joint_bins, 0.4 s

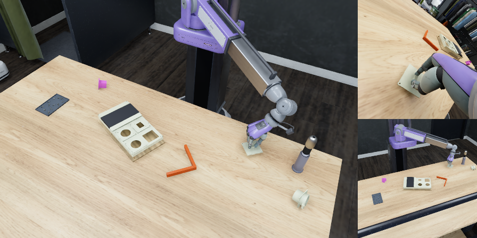R joints -56 77 267 -36 -88 108, 543 532 35, -1 0 -100, 67 -74 -1, 0, tips 15 37 122, 15 65 123, 7 32 70, -8 29 64, -17 31 56. Torso joints 660. Base. Camera 1425 619 1021, -62 -33 -71, -48 88 1

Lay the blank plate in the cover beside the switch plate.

132 137 116 127 124 118 0 128 128 128 128 128 128 128 128 128 128 128 128 128 128 128 128 128 128 128
